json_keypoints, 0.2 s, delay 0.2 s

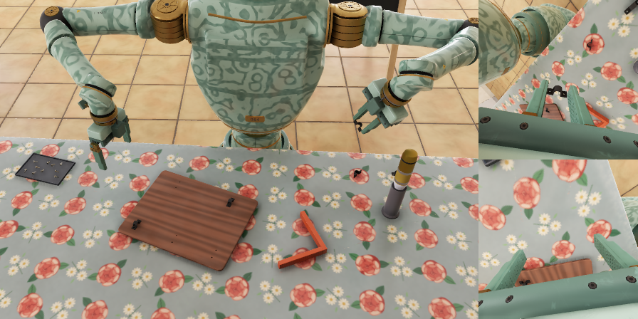R 344 -383 106, 0 0 -100, -94 33 0, 110. L 313 286 223, -25 -38 -89, 76 49 -42, 32. Base. Camera 1250 48 1012, -70 -6 -71, -8 100 -1
{"right": {"points": [343.9, -383.7, 225.8, 405.1, -404.7, 105.7, 282.9, -361.6, 105.8]}, "left": {"points": [342.4, 331.5, 329.9, 332.6, 298.8, 212.0, 292.9, 273.4, 233.8]}, "base": [0.0, 0.0, 0.000]}

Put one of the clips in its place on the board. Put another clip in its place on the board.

{"right": {"points": [343.3, -383.6, 224.8, 404.5, -404.6, 104.6, 281.9, -361.5, 105.0]}, "left": {"points": [336.2, 242.9, 334.3, 316.5, 207.1, 218.7, 295.1, 169.3, 245.2]}}
